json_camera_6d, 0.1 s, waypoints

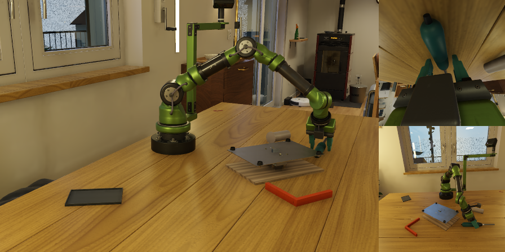R 493 73 1523, 22 73 65, -89 -12 43, 50. Camera 1244, 1 -97 -26
{"arm": {"position": [0.493, 0.073, 1.523], "rotation": [-0.391, 0.671, -0.629, -0.894, -0.117, 0.432], "gripper": 0.050}}

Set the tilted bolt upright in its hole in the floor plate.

{"arm": {"position": [0.488, 0.038, 1.506], "rotation": [-0.392, 0.666, -0.635, -0.895, -0.114, 0.432], "gripper": 0.020}}
